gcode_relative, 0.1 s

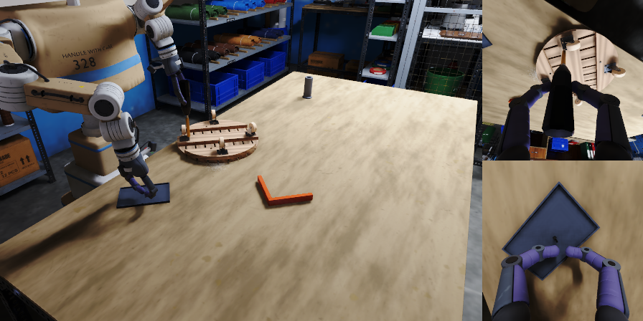R 480 -222 21, 2 19 -98, 100 -9 0, 8, tips 0 -13 130, 0 12 131. L 381 97 191, 26 9 -96, -46 89 -4, 26, tips 0 20 144, 0 -22 146. Base. Camera 1130 -748 606, -45 73 -51, 85 52 0

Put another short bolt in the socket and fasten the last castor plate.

T1 G91 G1 X0.0 Y0.0 Z0.0 A0.0 B0.0 C0.0 S8.0
T2 G91 G1 X0.0 Y0.0 Z0.0 A0.0 B0.0 C0.0 S10.9
T2 M100 (thumb) 0.0 0.4 1.7
